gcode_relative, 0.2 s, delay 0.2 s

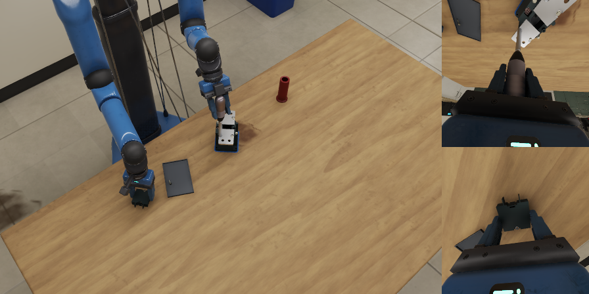R 479 -318 22, 7 -9 -99, -76 -64 0, 60. L 501 25 229, 45 -12 -88, 27 96 1, 39. Base. Camera 1242 -577 1359, -45 37 -81, 64 77 -1

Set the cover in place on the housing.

T1 G91 G1 X-0.4 Y0.0 Z3.1 A0.0 B0.0 C0.0 S49.8
T2 G91 G1 X-0.5 Y0.5 Z1.3 A0.0 B0.0 C0.0 S1.0
